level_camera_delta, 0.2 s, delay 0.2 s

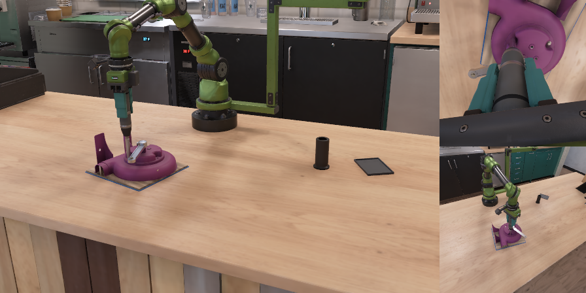R -278 420 1403, 0 100 0, 20 0 98, 33. Camera 614, -1 36 93, 100 2 0

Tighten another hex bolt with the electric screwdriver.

R499506500500500500467
